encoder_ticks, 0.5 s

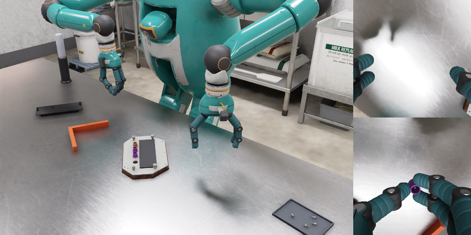R joints 78 46 -73 127 72 -86 -8, 321 -63 74, -1 6 -100, -24 97 6, 1, tips 0 -10 145, 12 9 147, -12 8 147. L joints 55 97 -61 110 -89 67 -13, 384 445 84, 0 1 -100, 74 -68 -1, 92, tips 0 55 146, 12 -53 147, -12 -54 146. Torso joints 458. Base. Camera 1081 932 608, -66 -59 -47, -66 75 -1
2937,2567,1221,3489,2870,1066,1960,1,0,-10,145,12,9,147,-12,8,147,2677,3156,1358,3303,1033,2807,1895,92,0,55,146,12,-53,147,-12,-54,146,458,0,0,2048

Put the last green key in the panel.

3013,2506,1231,3227,2965,1102,1449,0,0,-6,143,12,7,145,-12,5,146,2677,3156,1358,3303,1033,2806,1895,92,0,55,146,12,-54,147,-12,-54,147,458,0,0,2048
